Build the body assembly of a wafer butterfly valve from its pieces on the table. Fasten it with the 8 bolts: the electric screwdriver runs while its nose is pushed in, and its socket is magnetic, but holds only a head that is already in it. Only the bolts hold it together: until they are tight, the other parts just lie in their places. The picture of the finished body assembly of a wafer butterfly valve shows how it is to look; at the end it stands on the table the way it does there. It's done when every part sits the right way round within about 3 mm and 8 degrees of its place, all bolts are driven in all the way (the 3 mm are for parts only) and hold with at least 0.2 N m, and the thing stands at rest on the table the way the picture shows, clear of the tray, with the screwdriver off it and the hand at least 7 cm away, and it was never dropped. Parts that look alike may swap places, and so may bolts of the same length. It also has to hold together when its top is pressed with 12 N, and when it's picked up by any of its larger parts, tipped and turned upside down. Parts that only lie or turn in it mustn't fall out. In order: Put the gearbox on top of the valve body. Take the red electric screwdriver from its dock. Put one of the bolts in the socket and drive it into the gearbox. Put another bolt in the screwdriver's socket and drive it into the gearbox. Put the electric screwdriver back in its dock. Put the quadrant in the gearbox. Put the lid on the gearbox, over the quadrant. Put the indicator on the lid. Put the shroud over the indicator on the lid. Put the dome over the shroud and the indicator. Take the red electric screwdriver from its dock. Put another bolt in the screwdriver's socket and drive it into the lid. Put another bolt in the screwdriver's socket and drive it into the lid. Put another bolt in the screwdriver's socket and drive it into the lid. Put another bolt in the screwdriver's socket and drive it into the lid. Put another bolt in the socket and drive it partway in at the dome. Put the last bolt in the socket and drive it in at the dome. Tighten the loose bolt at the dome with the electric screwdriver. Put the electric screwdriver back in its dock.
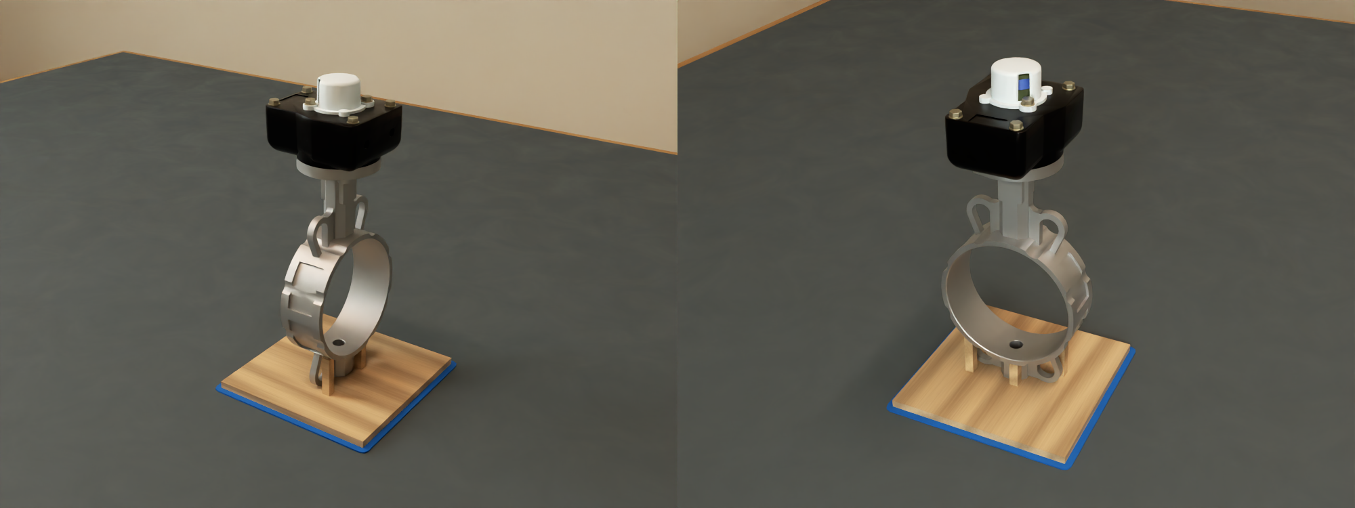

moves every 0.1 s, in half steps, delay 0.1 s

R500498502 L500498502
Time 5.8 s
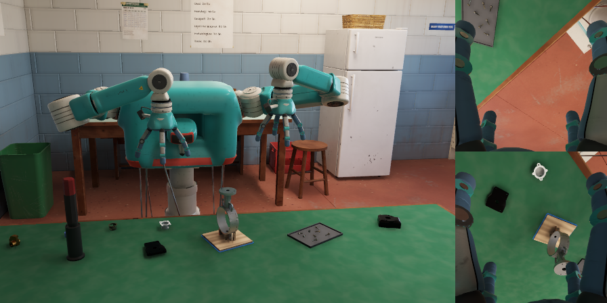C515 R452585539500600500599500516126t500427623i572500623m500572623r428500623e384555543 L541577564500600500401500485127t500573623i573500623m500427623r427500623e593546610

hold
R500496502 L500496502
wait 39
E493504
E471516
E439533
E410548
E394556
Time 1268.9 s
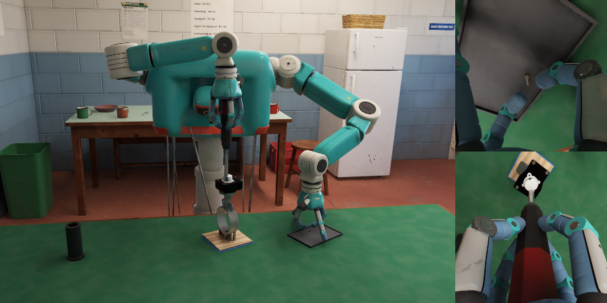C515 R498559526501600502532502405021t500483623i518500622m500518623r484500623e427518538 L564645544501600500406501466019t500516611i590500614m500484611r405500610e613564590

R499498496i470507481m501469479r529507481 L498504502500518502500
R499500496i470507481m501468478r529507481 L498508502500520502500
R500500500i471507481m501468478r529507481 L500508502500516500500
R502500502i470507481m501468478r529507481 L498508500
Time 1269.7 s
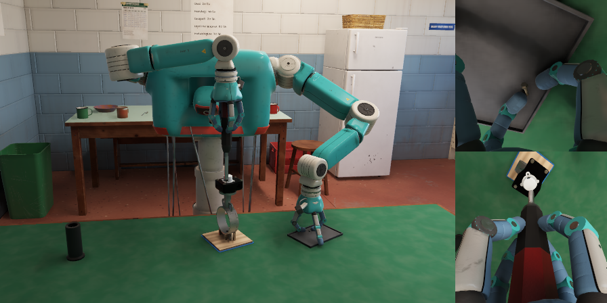C515 R498561525501600502532502405021t500483623i518500623m500518623r484500623e428519538 L564648544500600500402500478018t500515611i594500611m500484611r405500610e612565590

Ri470507481m501468478r529507481 Lt500501501
Ri470507480m501469478r529507481 L500500502500500500500i502500498
Ri470507481m501469479r529507481 Lt500502501m500499501
Ri470507481m501469479r529507481
Ri470507480m501468478r529507481 Li502500498
Ri470507481m501468478r529507481
Ri470507480m501468478r529507481 Li502500498
Ri470507481m501469479r529507481 Li502500498
Ri470507481m501469479r529507481 Lt500502502i503500497
Ri470507480m501469478r529507481 Li504500496m500498502
Ri470507481m501468478r529507481
Ri470507480m501468478r529507481 Lt500503502i505500496
Ri470507480m501469478r529507481 Li503500498
Ri470507480m501469478r528507481
Ri470507480m501469478r528507481 Li502500498
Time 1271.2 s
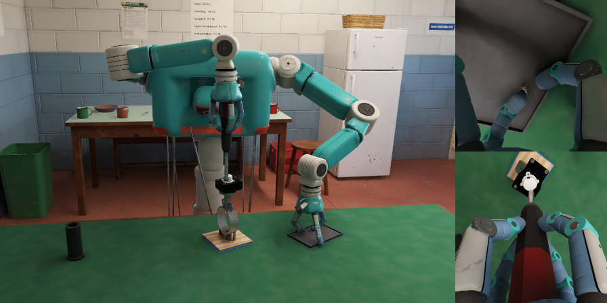C515 R498561525501600502532502405021t500483623i518500622m500518623r484500623e427519538 L564648544500600499402500479018t500516611i595500610m500484611r405500609e612565590

Ri470507480m501468478r529507481
Ri470507480m501468478r529507481
Ri470507480m501469478r528507481 Lm500497502
Ri470507480m501469478r528507481
Ri470507480m501469478r528507481
Ri470507480m501468478r528507481 Lt500503502
Ri470507480m501468478r528507481
Ri470507480m501469478r528507481
R500496502i470507480m501469478r528507481
R501500504i470507480m501469478r528507481
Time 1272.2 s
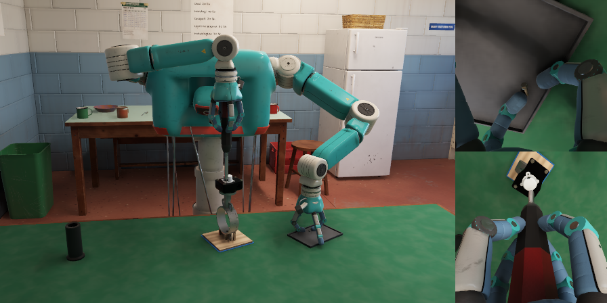C515 R498561525502600502532502405021t500483623i518500622m500518623r484500623e427519538 L564648544500600500402500479019t500516611i596500608m500484611r405500609e612565590

R501502504i470507480m501468478r528507481
R500502502i470507480m501469478r528507481
R500502502i470507481m501469479r528507482 Lt500502503
R501502504i470507480m501469479r528507481
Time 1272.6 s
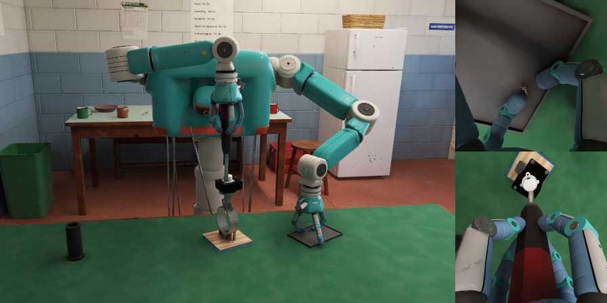C515 R499562525502600502532502405021t500483623i518500622m500518623r484500623e427520538 L564648544500600499402500479019t500516611i596500608m500484611r405500609e612565590

R501504504i470507480m501469479r528507481 Lm500497502
R501506504i470507480m501469479r528507481 Lm500497502
R500508502i470507480m501469479r528507481
R500508502i470507480m501469479r528507481
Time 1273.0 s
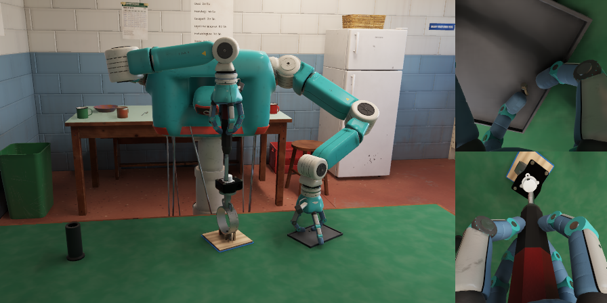C515 R499563526502600502532501405021t500483623i518500622m500518623r484500623e427520538 L564648544500600499402500479019t500516611i596500608m500484611r405500609e612565590

Ri470507481m501469480r528507482
Ri470507481m501469480r528507482
Ri470507481m501469480r528507482
Ri470507481m501469480r528507482
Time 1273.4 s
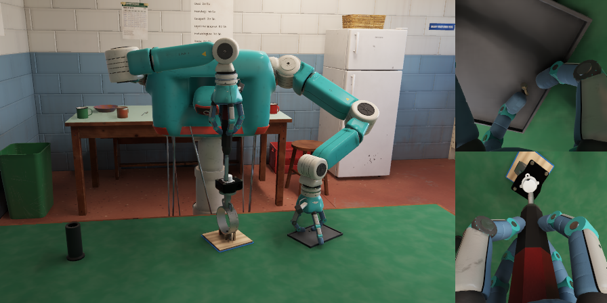C515 R499563526502600502532501405021t500483623i518500622m500518623r484500622e427520538 L564648544500600499402500479019t500516612i596500608m500483611r405500609e612565590

Ri470507481m501469480r528507482 Lt500503502
Ri470507481m501469480r528507482 Lm500498502
Ri470507481m501469480r528507482
Ri470507481m501469480r528507482
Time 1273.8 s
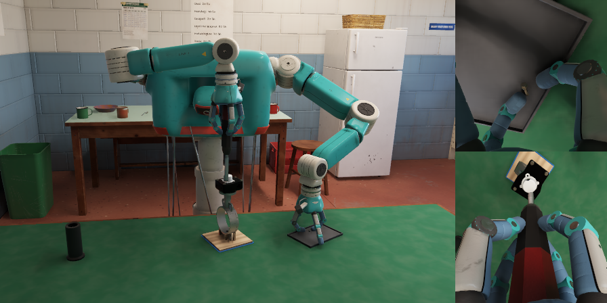C515 R499563526502600502532501405021t500483623i518500622m500518623r484500622e427520538 L564648544500600499402500479020t500516611i596500608m500484611r405500609e612565590

Ri470507480m501469479r528507481 Lm500498501
Ri470507481m501469480r528507482 Lt500502501
Ri470507481m501469480r528507482
Ri470507481m501469480r528507482
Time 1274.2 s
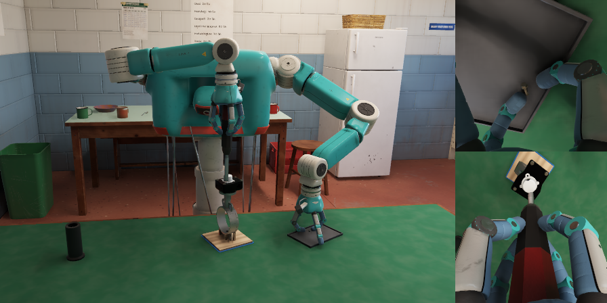C515 R499563526502600502532501405021t500483623i518500622m500518623r484500622e427520538 L564648544500600499402500479020t500516611i596500608m500484611r405500609e612565590

Ri470507481m501469480r528507482
Ri470507480m501469479r528507482
Ri470507480m501469479r528507482
Ri470507480m501469479r528507482
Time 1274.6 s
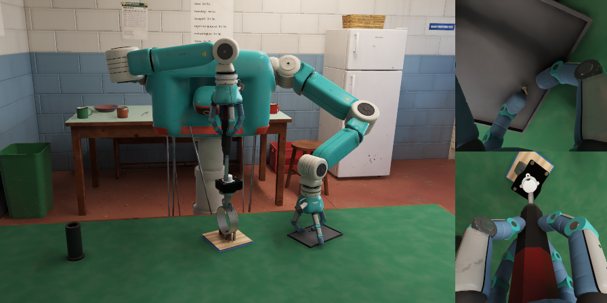C515 R499563526502600502532501405021t500483623i518500622m500518623r484500623e427520538 L564648544500600499402500479020t500516611i596500608m500484611r405500609e612565590

Ri470507480m501469479r528507482
Ri470507480m501469479r528507482
Ri470507480m501469479r528507482 Lt500502502
Ri470507480m501469479r528507482
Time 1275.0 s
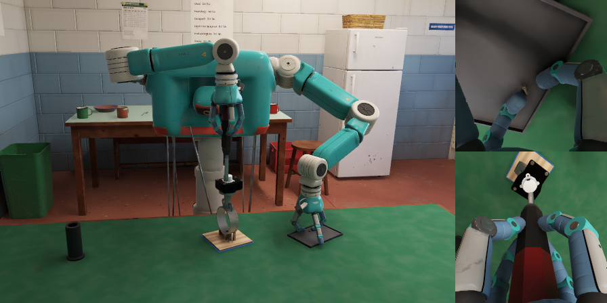C515 R499563526502600502532501405021t500483623i518500622m500518623r484500623e427520538 L564648544500600499402500479020t500516611i596500608m500484611r405500609e612565590

Ri470507480m501469479r528507482
Ri470507480m501469479r528507482 Lm500499502
Ri470507480m501469479r528507482
Ri470507480m501469479r528507482
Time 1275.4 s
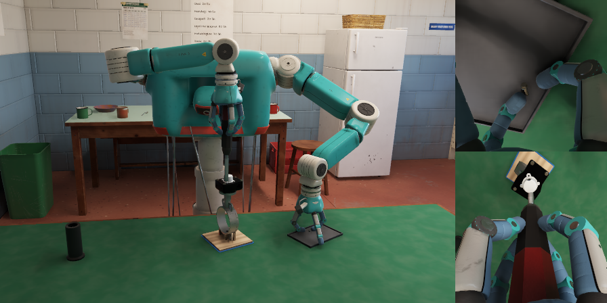C515 R499563526502600502532501405021t500483623i518500622m500518623r484500623e427520538 L564648544500600499402500479020t500516611i596500608m500484611r405500609e612565590

Ri470507480m501469479r528507482 Lt500496500m500505500r499500499
Ri470507480m501469479r528507482 Lt500495500
Ri470507480m501469479r528507482 Lm500505500
Ri470507480m501469479r528507482 Lt500496500m500505500
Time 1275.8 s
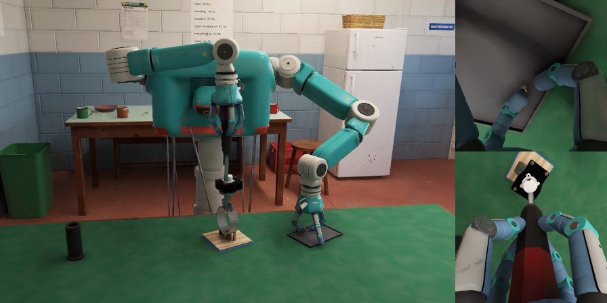C515 R499563526502600502532501405021t500483623i518500622m500518623r484500623e427520538 L564648544500600499402500479012t500513611i596500608m500488611r405500610e612565590

Ri470507480m501469479r528507482 Lt500496500m500505500
Ri470507480m501469479r528507482 Lt500496500
Ri470507480m501469479r528507482 Lt500496501m500504501
Ri470507480m501469479r528507482 Lt500496501m500504501
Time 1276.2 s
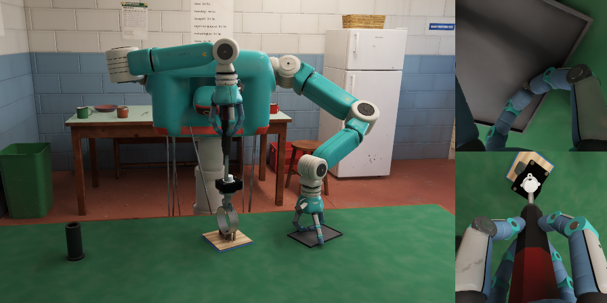C515 R499563526502600502532501405021t500483623i518500622m500518623r484500623e427520538 L564649544500600499402500479000t500507610i596500608m500493610r405500610e612565590

Ri470507480m501469479r528507482 Lt500496501m500504501
Ri470507480m501469479r528507482 Lt500500499m500502498
Ri470507480m501469479r528507482 Lt500498497i497500503m500505495r501500500
Ri470507480m501469479r528507482 Li495500504r502500501
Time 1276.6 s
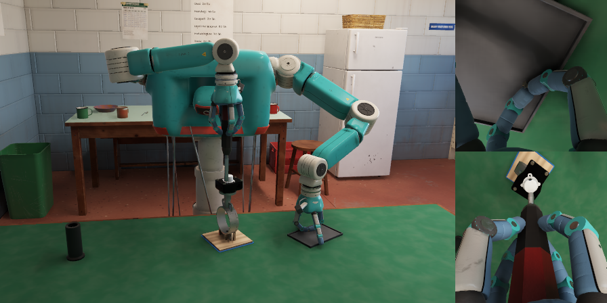C515 R499563526502600502532501405021t500483623i518500622m500518623r484500623e427520538 L564648544500600499402500479000t500506611i596500608m500494611r405500610e612565590

Ri470507480m501469479r528507482 Lt500496498i495500504m500506497r502500502
Ri470507480m501469479r528507482
Ri470507480m501469479r528507482 Li496500503
Ri470507480m501469479r528507482 Li495500504r500500499
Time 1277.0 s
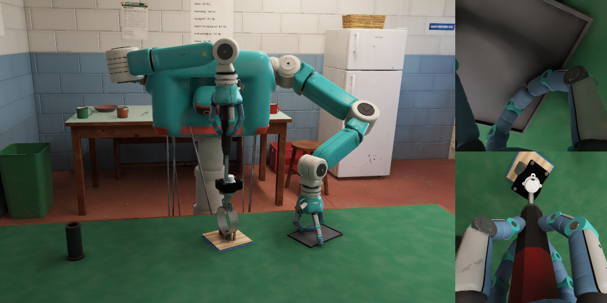C515 R499563526502600502532501405021t500483623i518500622m500518623r484500623e427520538 L564648544500600499402500479000t500506610i592500612m500494611r408500613e612565590

Ri470507480m501469479r528507482 Lm500506496r501500500
Ri470507480m501469479r528507482 Li496500503
Ri470507480m501469479r528507482 L501496504i497500502r503500502
Ri470507480m501469479r528507482 L499488504t500496498m500507496
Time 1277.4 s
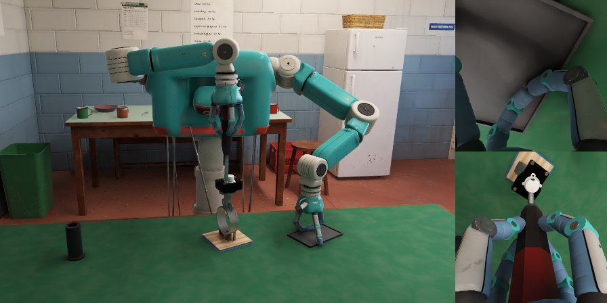C515 R499563526502600502532501405021t500483623i518500622m500518623r484500623e427520538 L564648544500600499402500479000t500506611i591500613m500494611r410500613e612565590

Ri470507480m501469479r528507482 L496482503i496500503m500508495
Ri470507480m501469479r528507482 L496478499t500495496i495500504m500508494r504500503
Ri470507480m501469479r528507482 L497480496t500494496i495500504m500509493r504500503
Ri470507480m501469479r528507482 L500486498t500494495m500510492r505500503
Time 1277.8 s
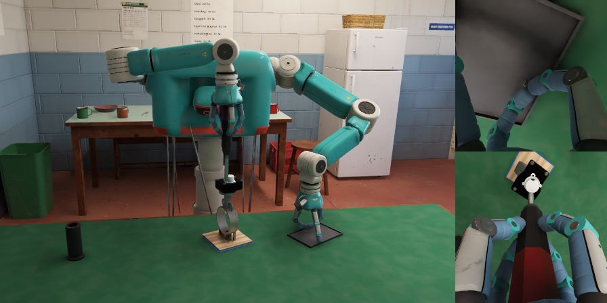C515 R499563526502600502532502405021t500483623i518500622m500518623r484500623e427520538 L563645544500600500402500478000t500505611i587500616m500495611r414500616e613564589

Ri470507480m501469480r527507483 Lt500493495i499500501r505500503
Ri470507480m501469480r527507483 Lt500493494i501500499m500511491r505500503
Ri470507480m501469479r527507482 Lt500492494i501500499m500512490r505500503
Ri470507480m501469479r527507482 Lt500492493m500513489r505500502
